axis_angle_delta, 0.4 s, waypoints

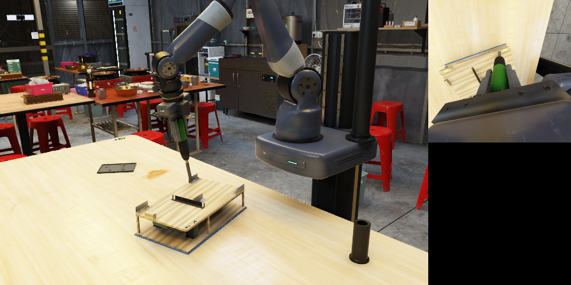R 392 -179 1005, -22 -7 -97, -92 -33 23, 30. Base. Camera 1016 822 1332, -57 -77 -29, -79 61 -3

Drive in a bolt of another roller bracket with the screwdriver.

position: -0.1 0.0 -0.3; rotation: -0.50 0.86 0.06 0.1; gripper: 0.0
base: 0.0 0.0 0.0
